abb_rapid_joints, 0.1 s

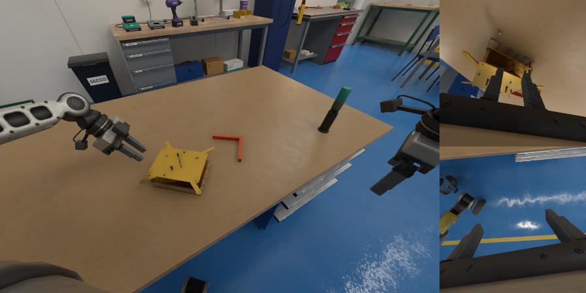R joints 80 63 -74 107 88 -98 -10, 423 -300 195, 0 0 -100, 79 -61 0, 108. L joints 43 79 -56 92 114 -66 112, 416 362 102, 13 -54 -83, 94 34 -7, 32. Torso joints 388. Base. Head 14 45. Camera 119 19 503, 69 17 -71, 24 -97 0
T_ROB_R: MoveAbsJ [80.1,63.2,-73.6,106.8,87.8,-98.4,-10.0], vmax, fine, tool0;
T_ROB_R: g_MoveTo 108.0;
T_ROB_L: MoveAbsJ [43.2,79.1,-55.6,92.4,114.4,-66.3,112.5], vmax, fine, tool0;
T_ROB_L: g_MoveTo 32.1;
Set_torso [387.6];
Set_base [0.0,0.0,0.0];
Set_head [13.7,45.0];

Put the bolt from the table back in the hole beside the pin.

T_ROB_L: MoveAbsJ [44.6,80.0,-57.0,97.6,104.7,-67.8,121.9], vmax, fine, tool0;
T_ROB_L: g_MoveTo 29.2;
Set_base [-0.1,0.0,0.0];
